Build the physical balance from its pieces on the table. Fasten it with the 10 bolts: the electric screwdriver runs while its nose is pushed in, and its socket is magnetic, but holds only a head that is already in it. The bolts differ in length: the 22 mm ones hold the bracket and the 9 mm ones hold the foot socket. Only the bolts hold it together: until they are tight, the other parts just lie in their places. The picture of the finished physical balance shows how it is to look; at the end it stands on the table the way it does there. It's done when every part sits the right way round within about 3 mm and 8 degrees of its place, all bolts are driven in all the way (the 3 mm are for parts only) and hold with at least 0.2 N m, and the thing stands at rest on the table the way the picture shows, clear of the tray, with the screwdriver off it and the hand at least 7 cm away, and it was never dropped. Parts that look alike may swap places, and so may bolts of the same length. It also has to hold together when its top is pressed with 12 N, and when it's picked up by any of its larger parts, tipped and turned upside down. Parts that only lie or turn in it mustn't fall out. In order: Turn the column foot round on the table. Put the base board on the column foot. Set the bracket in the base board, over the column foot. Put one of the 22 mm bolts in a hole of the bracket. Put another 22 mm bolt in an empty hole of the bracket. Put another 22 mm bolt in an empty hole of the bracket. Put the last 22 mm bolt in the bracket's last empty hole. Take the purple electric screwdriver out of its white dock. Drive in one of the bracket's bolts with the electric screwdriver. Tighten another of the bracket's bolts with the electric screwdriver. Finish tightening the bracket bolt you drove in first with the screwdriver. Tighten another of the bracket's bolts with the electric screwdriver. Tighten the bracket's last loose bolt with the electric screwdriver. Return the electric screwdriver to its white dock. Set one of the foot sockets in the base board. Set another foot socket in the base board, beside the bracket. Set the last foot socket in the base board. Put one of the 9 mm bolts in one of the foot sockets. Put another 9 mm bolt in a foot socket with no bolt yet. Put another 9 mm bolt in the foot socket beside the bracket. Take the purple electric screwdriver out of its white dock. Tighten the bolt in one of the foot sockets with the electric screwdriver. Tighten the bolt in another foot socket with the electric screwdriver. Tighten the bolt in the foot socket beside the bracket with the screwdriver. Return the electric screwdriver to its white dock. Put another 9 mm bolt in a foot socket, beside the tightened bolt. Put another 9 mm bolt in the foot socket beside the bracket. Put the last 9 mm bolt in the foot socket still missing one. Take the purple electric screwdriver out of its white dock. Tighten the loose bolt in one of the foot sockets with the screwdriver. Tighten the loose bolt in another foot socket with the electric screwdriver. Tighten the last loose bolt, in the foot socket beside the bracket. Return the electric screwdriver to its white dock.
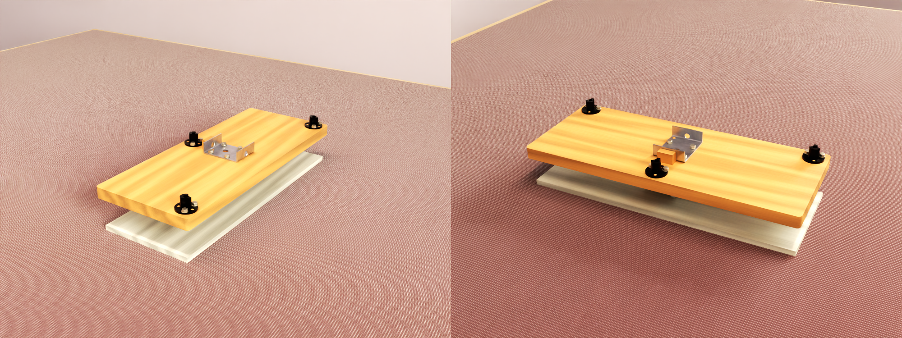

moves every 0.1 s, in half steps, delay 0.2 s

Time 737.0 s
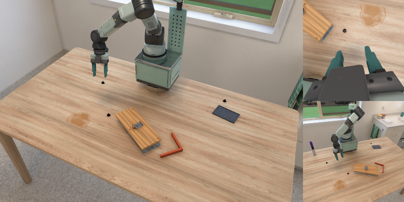C542 R424731569495595469401499511056e489626569

R455488597508526497500e453512504
R458488600508526497500
R463490597508526497500
R466492599508528497500
R471494600508528497500
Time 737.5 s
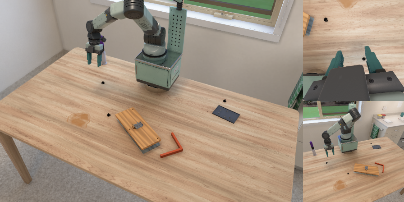C542 R412728594491597478406499535056e478628571

R474494603507528495500
R476494606507528495500
R481494604507526495500
R482496606507526495500
R486496607507526495500
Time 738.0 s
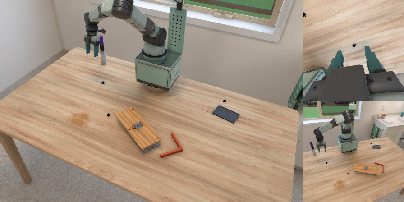C542 R404726621490599486418499557056e463631577

R491498608507526495500
R495500606505526494500
R499500608505526494500e440528548
R502502605505524494500
R506502606505524494500
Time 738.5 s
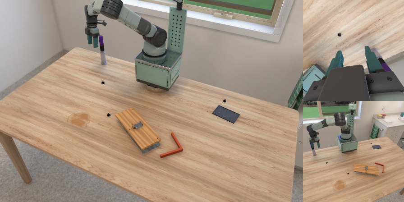C542 R402725649492599493434500575056e448636587

R509504606504524496500
R513506607503524494500
R514508600503522494500
R517508594503520494500
R518510578504516496500
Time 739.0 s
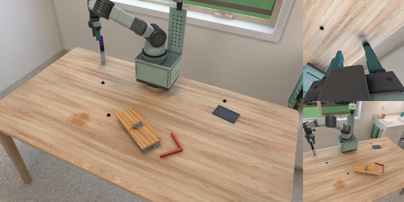C542 R404726677497600498452500587056e434642603

R515512555503512497500
R507510531501508499500
R503504511
hold
hold
